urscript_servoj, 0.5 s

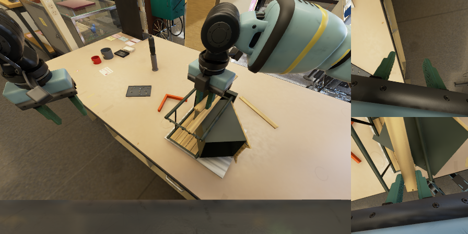R joints 122 27 -89 100 97 -94 -64, 480 -91 258, 0 -1 -100, -68 -74 0, 25. L joints 120 63 -83 120 -81 99 -93, 419 297 270, 0 0 -100, -49 87 0, 56. Torso joints 427. Base. Head 0 52. Camera 178 0 569, 62 0 -79, 0 -100 0
servoj([2.1298, 0.4667, -1.5447, 1.7475, 1.7017, -1.6409, -1.1141]) # right
rq_move(197) # right
servoj([2.1000, 1.1076, -1.4423, 2.0977, -1.4207, 1.7342, -1.6222]) # left
rq_move(126) # left
set_torso([0.427])
set_base([0.000, 0.000, 0.0000])
set_head([-0.0010, 0.9080])

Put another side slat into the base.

servoj([2.1173, 0.3533, -1.5333, 1.6475, 1.6860, -1.6400, -1.1913]) # right
rq_move(220) # right
servoj([2.0988, 1.1083, -1.4427, 2.0974, -1.4210, 1.7327, -1.6233]) # left
